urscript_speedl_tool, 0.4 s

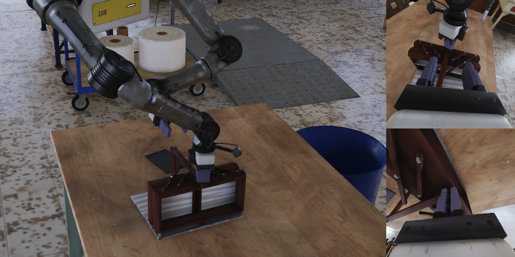R 53 991 1572, 0 100 0, 13 0 -99, 6. L -33 898 1711, 49 36 -79, -85 0 -53, 54. Base. Camera 1174, 1 46 89, 100 -2 0

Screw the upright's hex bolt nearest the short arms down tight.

speedl(in_tool([-0.001, 0.001, 0.002, 0.00, 0.02, 1.29]), a=5) # right
rq_move(255) # right
speedl(in_tool([0.000, 0.000, 0.000, 0.00, 0.00, 0.00]), a=5) # left
rq_move(108) # left
set_base([0.000, 0.000, 0.000])
